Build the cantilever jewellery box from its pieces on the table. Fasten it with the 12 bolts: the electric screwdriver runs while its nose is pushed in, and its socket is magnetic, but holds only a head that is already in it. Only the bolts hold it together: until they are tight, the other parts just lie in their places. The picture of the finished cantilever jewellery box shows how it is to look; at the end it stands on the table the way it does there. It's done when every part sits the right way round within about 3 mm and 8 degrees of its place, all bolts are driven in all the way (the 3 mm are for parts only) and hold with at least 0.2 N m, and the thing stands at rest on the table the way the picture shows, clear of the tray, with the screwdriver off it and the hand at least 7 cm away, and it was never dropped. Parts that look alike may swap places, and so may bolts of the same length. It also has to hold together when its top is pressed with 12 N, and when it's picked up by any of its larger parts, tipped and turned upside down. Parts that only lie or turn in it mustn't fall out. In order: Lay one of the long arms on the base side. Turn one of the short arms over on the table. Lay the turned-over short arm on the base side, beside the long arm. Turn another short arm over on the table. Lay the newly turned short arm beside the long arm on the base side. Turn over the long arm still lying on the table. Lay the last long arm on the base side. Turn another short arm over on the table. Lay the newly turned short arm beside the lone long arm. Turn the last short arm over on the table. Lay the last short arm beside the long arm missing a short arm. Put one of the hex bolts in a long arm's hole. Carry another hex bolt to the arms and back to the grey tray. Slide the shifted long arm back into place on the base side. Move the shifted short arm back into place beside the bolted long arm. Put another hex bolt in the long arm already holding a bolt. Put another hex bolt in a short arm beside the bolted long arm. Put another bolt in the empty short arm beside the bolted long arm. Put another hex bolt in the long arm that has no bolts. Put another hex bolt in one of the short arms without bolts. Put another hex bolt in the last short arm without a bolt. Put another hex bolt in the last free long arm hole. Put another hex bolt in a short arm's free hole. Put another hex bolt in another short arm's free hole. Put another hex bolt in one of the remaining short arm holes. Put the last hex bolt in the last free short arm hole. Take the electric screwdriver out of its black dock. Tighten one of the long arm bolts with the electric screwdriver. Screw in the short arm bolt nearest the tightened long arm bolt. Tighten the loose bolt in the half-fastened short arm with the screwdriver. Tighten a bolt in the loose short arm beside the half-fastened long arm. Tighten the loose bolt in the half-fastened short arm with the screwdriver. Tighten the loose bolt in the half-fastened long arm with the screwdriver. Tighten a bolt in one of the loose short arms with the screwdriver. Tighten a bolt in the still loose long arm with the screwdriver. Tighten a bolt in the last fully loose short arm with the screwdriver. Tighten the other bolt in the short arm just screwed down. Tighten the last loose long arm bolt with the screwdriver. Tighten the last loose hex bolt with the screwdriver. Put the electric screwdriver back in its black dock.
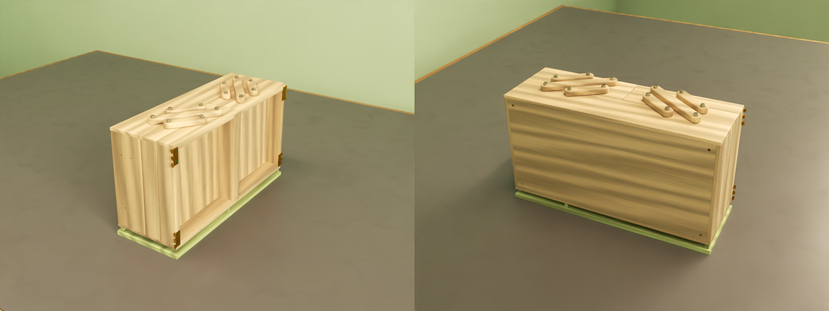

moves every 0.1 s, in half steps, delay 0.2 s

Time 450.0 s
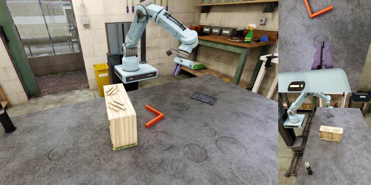C529 R542580446465591479445498583005e506499504

R428490474511506483500
R437496474509506487500
R433500472509506487500e439502487
R421502471511506483500
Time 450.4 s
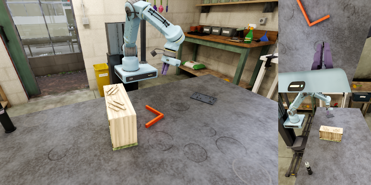C529 R529578441475596487448498585005e492496503

R409502467513506480500
R408502469514506478500
R408504469511506479500
R406504468511508479500
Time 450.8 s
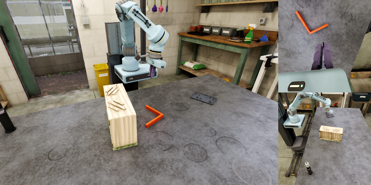C529 R510579434488599496451498587005e477498500

R408502469511508479500
R406504468511508479500
R406502468511506479500
R407502466511506479500e432550479
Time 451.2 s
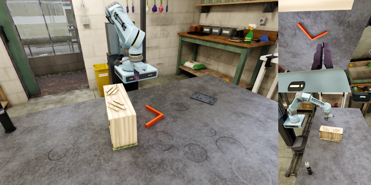C529 R490579427504600504456498590005e462503498

R412504466511506479500
R409506467511508479500
R413504469511508479500
R426502473507506481500
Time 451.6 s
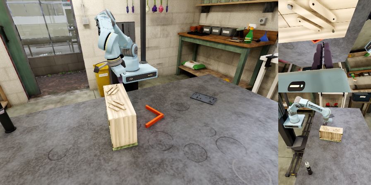C529 R470580419521597512460497592005e449515493

R447506477505504487500
R467514485504502493500
R484518492
R493516496501500498500
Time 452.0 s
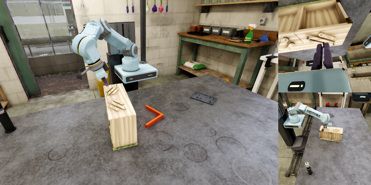C529 R457582414532594515463497593005e444525488

R498510499
hold
R502500501
hold
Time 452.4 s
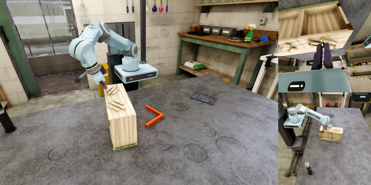C529 R457584414532593516463497593005e443527487

hold
R500500500
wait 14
R500502500
R503504499
R503504499
R503504499
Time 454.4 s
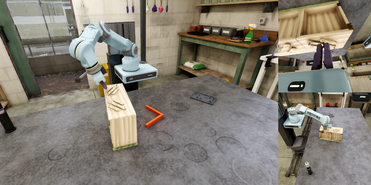C529 R457584414532593516463497593005e443527487

hold
R500504500
hold
R499502497
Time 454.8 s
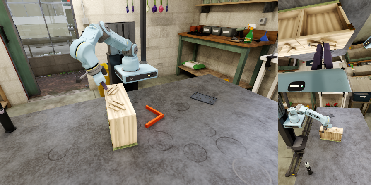C529 R458585414532593516463497593005e443527487

R499504497
hold
R502502501
R500502500
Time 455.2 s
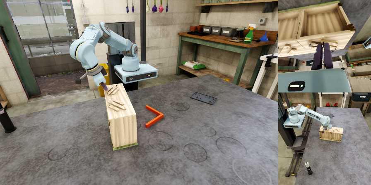C529 R457585414532593516463497593005e443528487

hold
hold
hold
hold
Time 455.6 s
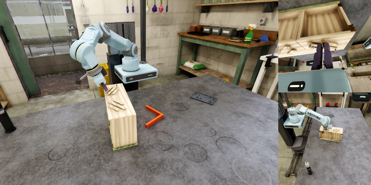C529 R457586414532593516463497593005e443528487

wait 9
R500502500504500497500
R499504502
R499508502502500496500
R500506500
R498506499
